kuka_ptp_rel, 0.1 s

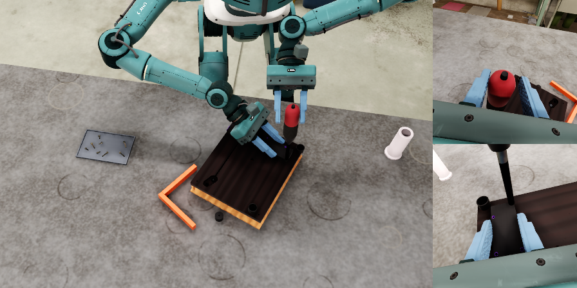R joints 76 41 -93 105 -130 25 31, 536 -14 825, 52 68 -52, 80 -60 0, 38. L joints 117 17 -108 104 -135 67 89, 577 -9 1011, 89 -12 -44, -19 -98 -11, 44. Torso joints 268. Base. Camera 1154 -239 1830, -54 6 -84, 10 100 0

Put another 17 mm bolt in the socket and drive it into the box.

R: PTP_REL {A1 -0.16, A2 0.42, A3 0.05, A4 0.42, A5 -0.20, A6 -0.02, A7 0.06}
R: GRIP(20.3)
L: PTP_REL {A1 0.30, A2 -0.38, A3 -0.25, A4 0.05, A5 0.16, A6 0.06, A7 0.43}
L: GRIP(43.7)
